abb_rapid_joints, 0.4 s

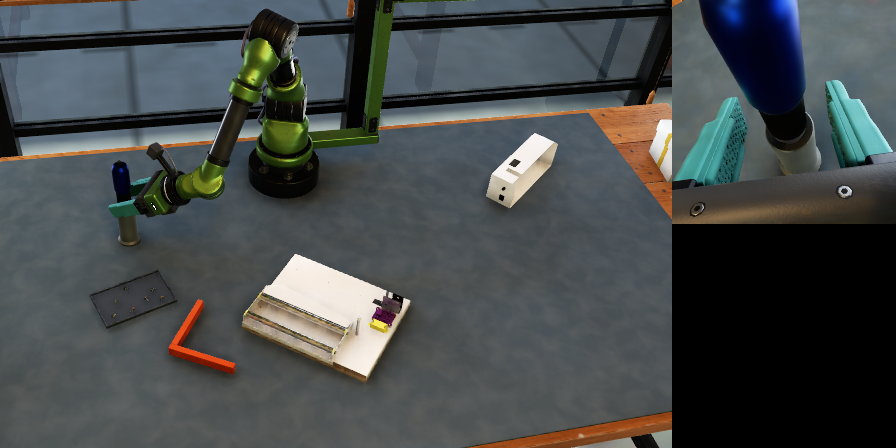R joints 18 28 -23 126 -93 60 -50, 165 -369 113, -43 -76 -48, -87 49 0, 60. Camera 1477 -307 1243, -70 21 -68, 23 97 7
MoveAbsJ [17.7,28.2,-23.0,126.4,-93.1,60.1,-49.6], vmax, fine, tool0;
g_MoveTo 60.4;

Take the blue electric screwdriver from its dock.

MoveAbsJ [17.7,28.2,-23.0,126.4,-93.2,60.0,-49.5], vmax, fine, tool0;
g_MoveTo 3.4;
